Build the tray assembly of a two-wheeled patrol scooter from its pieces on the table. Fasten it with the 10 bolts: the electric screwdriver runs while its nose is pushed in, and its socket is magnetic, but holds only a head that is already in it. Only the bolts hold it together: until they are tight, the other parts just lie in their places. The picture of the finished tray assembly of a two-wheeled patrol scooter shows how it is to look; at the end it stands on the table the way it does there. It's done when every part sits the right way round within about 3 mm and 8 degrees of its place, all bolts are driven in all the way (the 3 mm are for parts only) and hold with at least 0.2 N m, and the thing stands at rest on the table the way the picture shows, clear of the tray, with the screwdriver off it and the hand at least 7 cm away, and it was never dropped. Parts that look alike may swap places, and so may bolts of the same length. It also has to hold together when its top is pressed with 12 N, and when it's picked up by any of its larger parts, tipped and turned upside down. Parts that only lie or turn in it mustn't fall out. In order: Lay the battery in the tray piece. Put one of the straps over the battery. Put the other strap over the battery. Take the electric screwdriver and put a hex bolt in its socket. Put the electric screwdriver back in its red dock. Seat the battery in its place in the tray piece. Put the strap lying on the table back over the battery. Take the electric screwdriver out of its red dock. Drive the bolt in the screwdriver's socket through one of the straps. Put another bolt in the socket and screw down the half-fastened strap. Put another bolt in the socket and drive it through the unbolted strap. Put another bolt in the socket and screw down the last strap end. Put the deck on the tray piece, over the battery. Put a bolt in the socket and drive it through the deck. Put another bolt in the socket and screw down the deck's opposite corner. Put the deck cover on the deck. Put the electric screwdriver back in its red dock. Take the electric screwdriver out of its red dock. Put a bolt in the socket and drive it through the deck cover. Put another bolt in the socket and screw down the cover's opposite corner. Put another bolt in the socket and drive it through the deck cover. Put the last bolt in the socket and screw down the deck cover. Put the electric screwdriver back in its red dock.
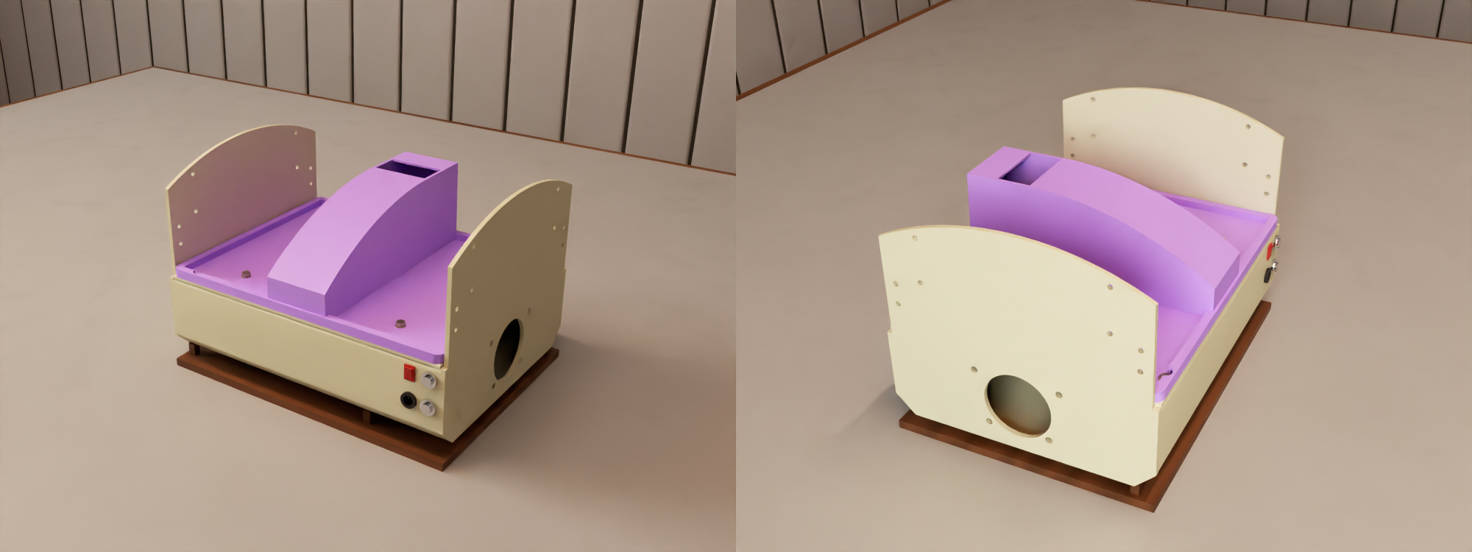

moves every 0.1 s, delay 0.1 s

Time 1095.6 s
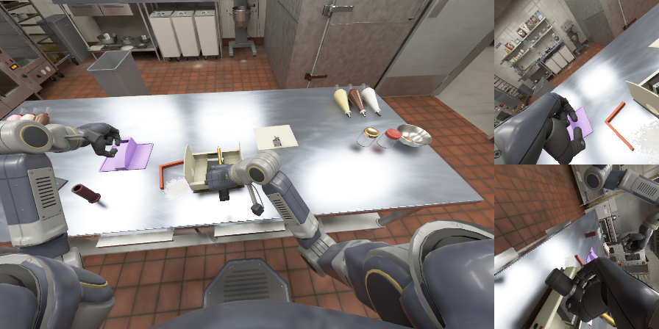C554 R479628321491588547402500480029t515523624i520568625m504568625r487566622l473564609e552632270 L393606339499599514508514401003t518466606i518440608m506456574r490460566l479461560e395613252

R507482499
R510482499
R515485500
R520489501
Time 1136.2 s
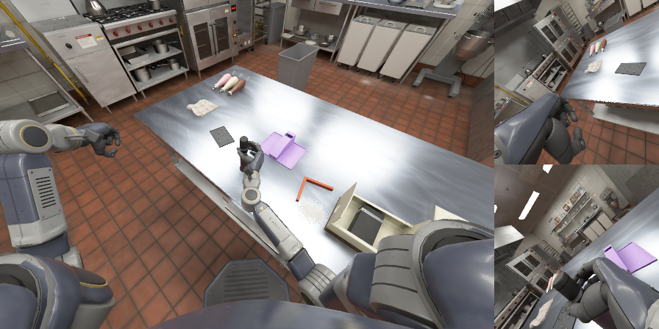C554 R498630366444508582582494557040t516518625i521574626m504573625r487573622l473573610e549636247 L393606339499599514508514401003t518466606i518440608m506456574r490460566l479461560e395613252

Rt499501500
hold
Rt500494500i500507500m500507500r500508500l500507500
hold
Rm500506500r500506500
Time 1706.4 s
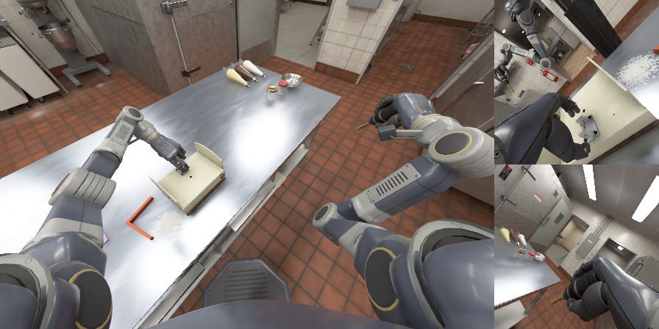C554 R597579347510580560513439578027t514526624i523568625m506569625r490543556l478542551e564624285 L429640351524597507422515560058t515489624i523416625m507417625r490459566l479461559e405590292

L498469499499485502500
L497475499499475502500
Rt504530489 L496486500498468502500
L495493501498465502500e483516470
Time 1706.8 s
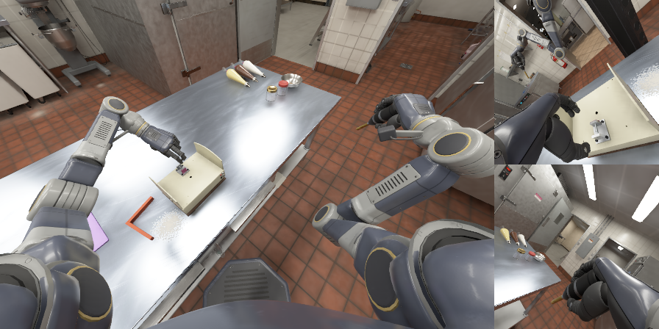C554 R597579347510580560513439578027t514526624i523568625m506569625r490543556l478542551e564625284 L427630351517598512405513529058t515489624i523416625m507417625r490459566l479461559e397593282

L496496502498464502500
Ri498485496 L496497501497464502500
L496497501496464502500
L496498502496464501500e495512477
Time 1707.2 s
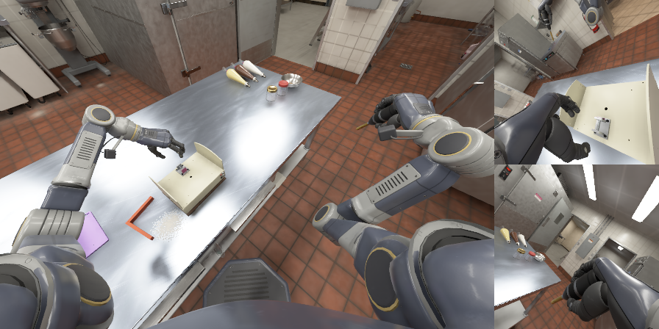C554 R597579348510580560513439578027t514526624i524568625m506569625r490543556l478542551e564624285 L425629353506599514404509474058t515490624i523416625m507417625r490459566l479461559e392600269

L495499502497465501500
L495499502497465500500
L495499502496464499500
L494500502496464499500
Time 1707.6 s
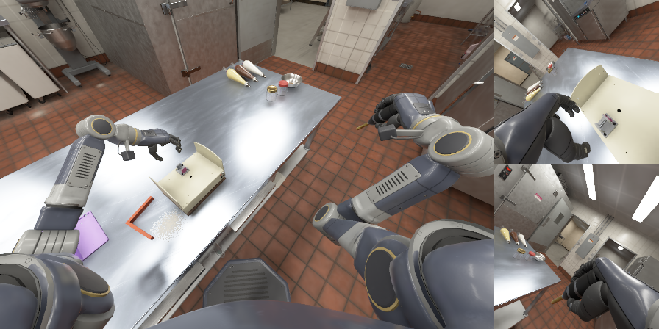C554 R597579348510580560513439579027t514526624i524568625m506569625r490543556l478542551e564624285 L422628354499600509432506427058t515489624i523416625m507417625r490459566l479461559e391605261

L495499503496464499500e501504496
L495499503496464498500
L494499503497464498500
L494500502498468498500
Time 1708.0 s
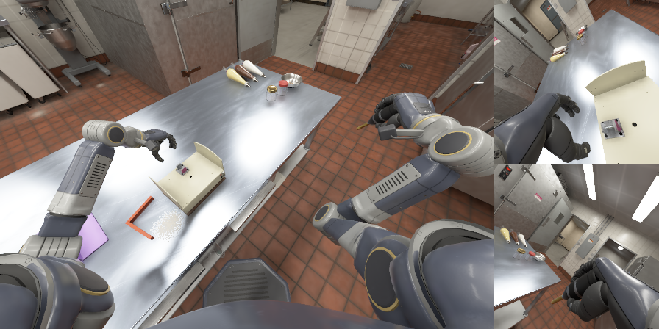C554 R597579348510580560513440579027t514526624i524568625m506569625r490543556l478542551e564624285 L420628355499600502481502402058t515489624i523416625m507417625r490459566l479461559e393607260

L496500501498475498500
L498499501499483499500e502498507
hold
hold
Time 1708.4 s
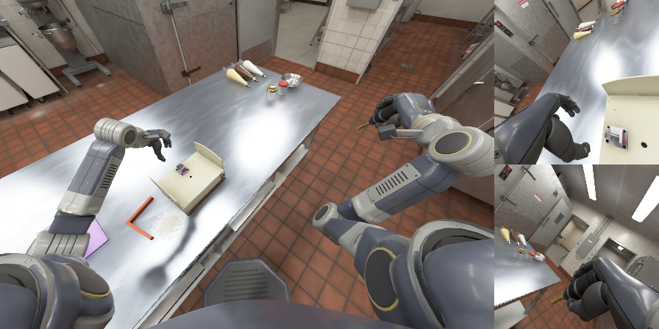C554 R597579348510580560513439578027t514526624i524568625m506569625r490543556l478542551e564624285 L419628356500600500508500400058t515489624i523416625m507417625r490459566l479461559e394607262

hold
hold
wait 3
Ri498485495 B499502503
B493510515
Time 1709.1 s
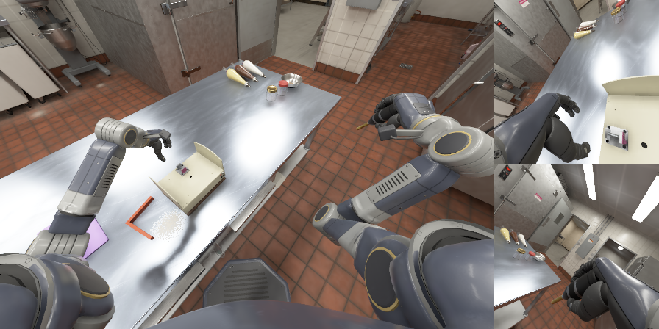C554 R597579348510580560513440579027t514526624i524568625m506569625r490543556l478542551e564624285 L418628356500600500507500400058t515489624i523416625m507417625r490459566l479461559e394607262

B484522532
L495499496 B477532548
Rt505530488 B472537557
B471538558
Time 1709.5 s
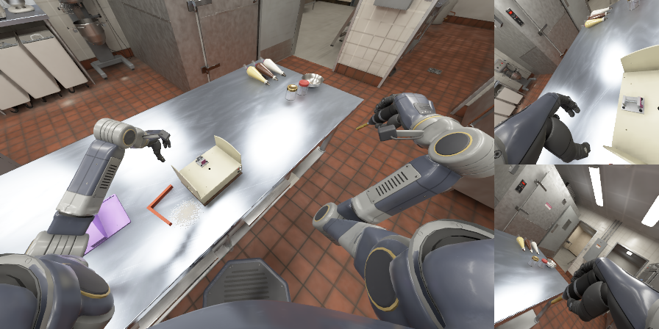C554 R596579347510580560513439579027t514526624i524568625m506569625r490543556l478542551e564624284 L418628355500600500508500400058t515489624i523416625m507417625r490459566l479461559e394607261

Rt505530489 B475534551
Rm500485494 B482524537
B491512520
B496507511
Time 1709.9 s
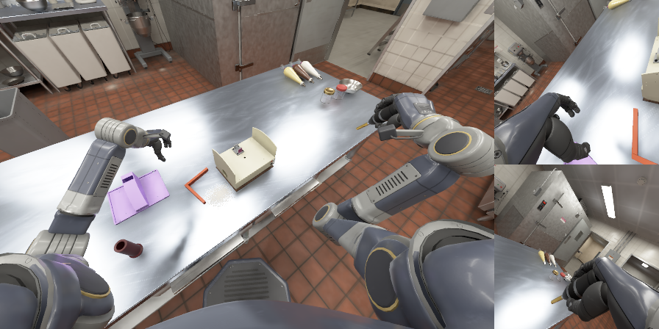C554 R598578348511579560513439578027t515526624i524568625m507569625r490543556l478542551e566624286 L420628357501600501507501400058t515490624i523416625m507417625r490459566l479461559e396607264

Rt503531489 B495514519
B490527536
B485538551
B482544558
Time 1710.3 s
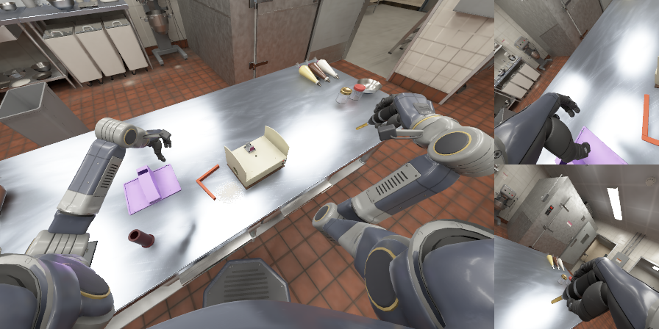C554 R596580347509580559514440579027t514526624i524568625m507569625r490543556l478542551e561624284 L417628355499600500507500400058t515490624i523416625m507417625r490459566l479461559e391607260

B482543557
B485536549
B490525535
B495512517
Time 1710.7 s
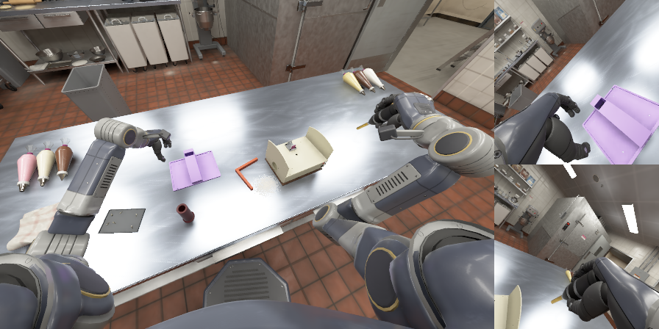C554 R598578348511579560513439578027t514526624i524568625m507569625r490543556l478542551e566624286 L420629357501600501507501400058t515490624i523416625m507417625r490459566l479461559e396607263

B498508511
B499516522
Ri498486496 B497530539
Rt505531488 B495541552
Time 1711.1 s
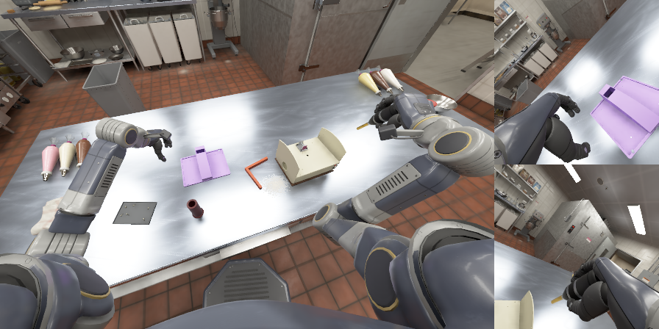C554 R596581347509580559514440579027t514526624i524568625m507569625r490543556l478542551e560624284 L417628356499600500507500400058t515490624i523416625m507417625r490459566l479461559e390607261

B495546558
B495545557
L504498498500500500500 B495538548
L507497499 B497525534
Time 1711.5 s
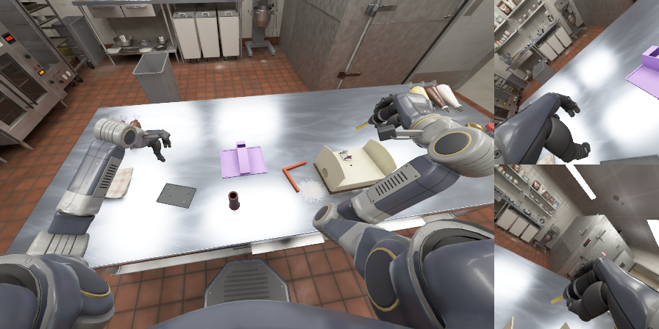C554 R598578347511580560513439579027t515526624i524568625m507569625r490543556l478542551e567624285 L419629356501600500508500400058t515490624i523416625m507417625r490459566l479461559e396607262

B499511516
hold
hold
hold
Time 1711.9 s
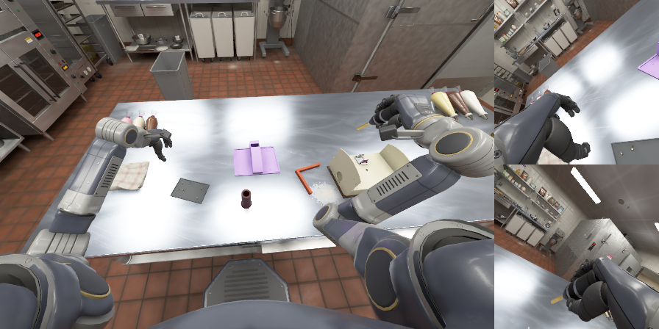C554 R598580348510580560514440579027t515526624i524568625m507569625r490543556l478542551e564624285 L419628356500600500507500400058t515490624i523416625m507417625r490459566l479461559e394607262

hold
hold
hold
hold
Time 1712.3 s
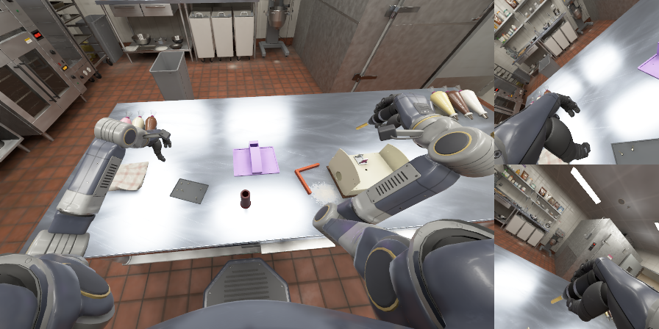C554 R597579348510580560513439578027t515526624i524568625m507569625r490543556l478542551e564624285 L419629356500600500508500400058t515490624i523416625m507417625r490459566l479461559e394607262

hold
L501499499
hold
hold
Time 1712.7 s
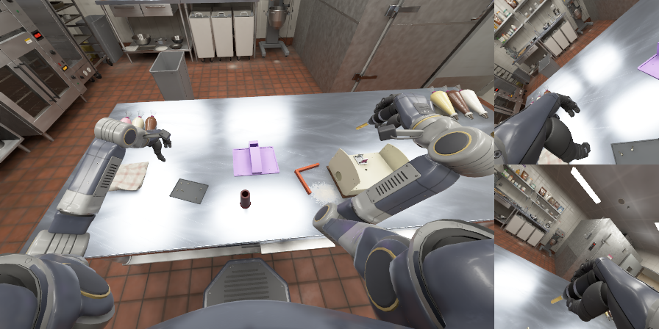C554 R597579348510580560513439578027t515526624i524568625m507569625r490543556l478542551e564624285 L418628356500600500508500400058t515490624i523416625m507417625r490459566l479461559e394607262

hold
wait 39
Lt500504501i499496501m499507498
Lt500511501i496488501m498525486
Lt500518500i494482499m499535468
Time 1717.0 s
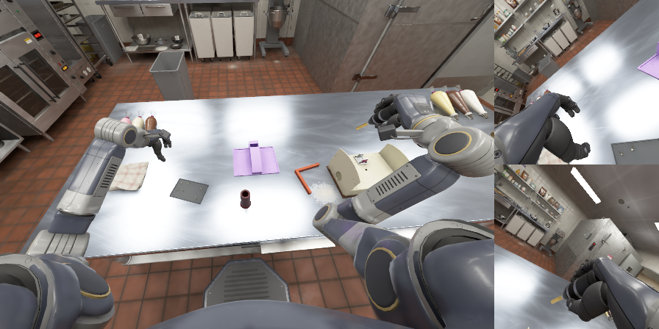C554 R597579348510580560513439578027t515526624i524568625m507569625r490543556l478542551e564624285 L418628356500600500508500400060t515492625i523413626m506422624r490459566l479461559e394607262

Lt501518498i494484497m501529456
Li495491498m501514466
Rt505531488
Li499499500m500500494
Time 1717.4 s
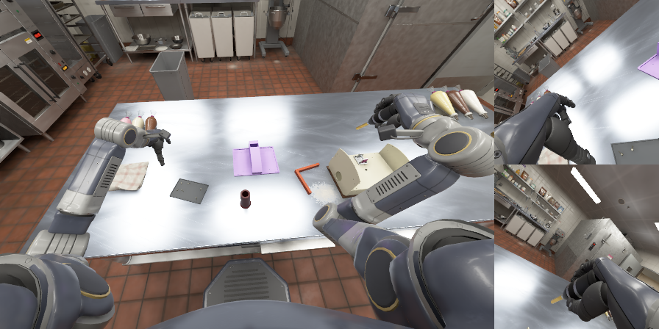C554 R597579348510580560513439578027t515526624i524568625m507569625r490543556l478542551e564624285 L418628356500600500508500400071t515511623i516395624m506456577r490459566l479461559e394607262

Lt500501500
Rt504531488
hold
Lt500495501i500504501
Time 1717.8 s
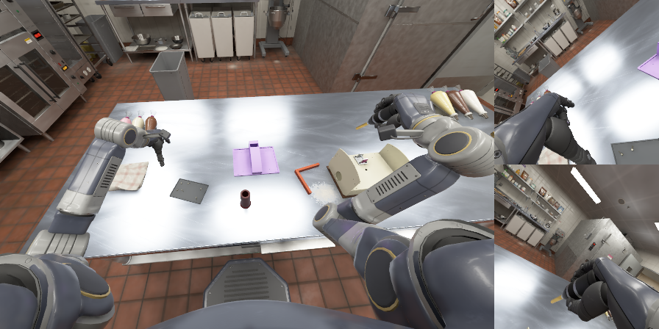C554 R597579348510580560513439578027t516526624i524568625m507569625r490543556l478542551e564624285 L418628356500600500508500400073t515513623i515394624m506456574r490459566l479461559e394607262

Lt500487502i500511502
Lt500486501i500512501
Rt503531488 Lt500489500i500513495
Lt500494500i500511490
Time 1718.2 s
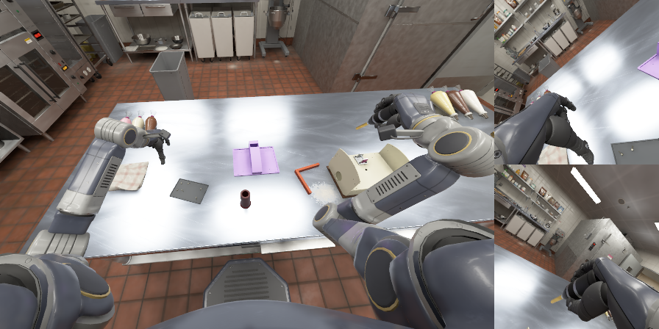C554 R597579348510580560513439578027t515526624i524568625m507569625r490543556l478542551e564624285 L418628356500600500508500400051t515499626i515410624m506456574r490459566l479461559e394607262

Li501513483
Lt499500497i501511487
Lt500495493i501510493
Lt500489485i501509499
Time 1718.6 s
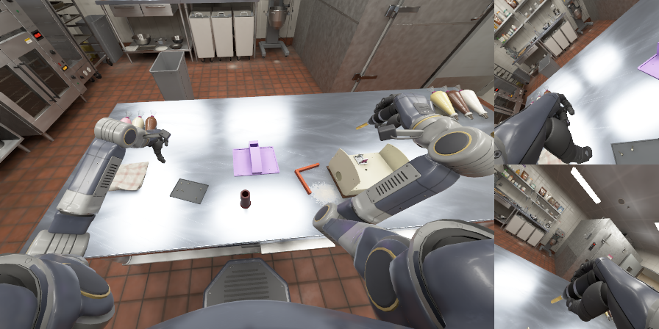C554 R597579348510580560513439578027t515526624i524568625m507569625r490543556l478542551e564624285 L418628356500600500508500400039t515494623i516425608m506456574r490459566l479461559e394607262

Lt501489484i502512500
Lt500491489i501512500
Lt501491495i501505499
Lt501489499i500504500
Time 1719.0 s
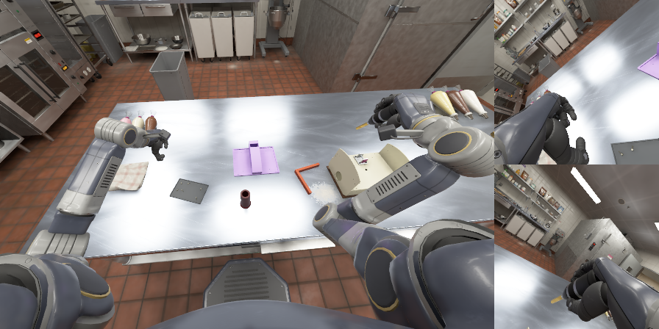C554 R597579348510580560513439578027t515526624i524568625m507569625r490543556l478542551e564624285 L418628356500600500508500400019t516481607i518438608m506456574r490459566l479461559e394607262

Lt501490499
Lt501490500i500502500
Lt500498499i500503498
Lt501495497i502509495m500500498r500500498l500500498
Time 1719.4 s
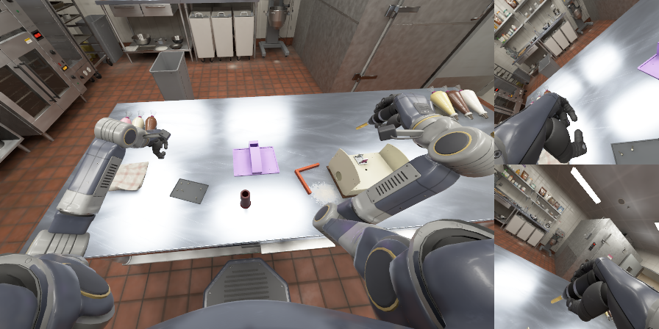C554 R597579348510580560513439578027t515526624i524568625m507569625r490543556l478542551e564624285 L418628356500600500508500400006t517469607i518440608m506456574r490459566l479461559e394607262

Lt501488493i503515491m500500497r500500497l500500497
Lt502483491i503516490m500500497r500500497
Lt500502503i498492505m500500502r500500502l500500502
Lr500500502l500500502
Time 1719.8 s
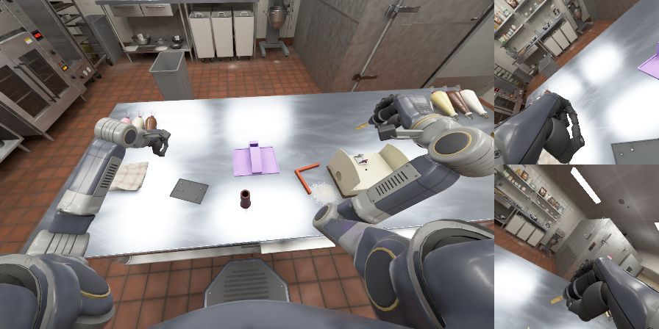C554 R597579348510580560513439578027t515526624i524568625m507569625r490543556l478542551e564624285 L418628356500600500508500400000t518461603i520449603m506456571r490460563l479461557e394607262

Lt500505504m500500503r500500502
Li499496501r500500501l500500501
hold
hold
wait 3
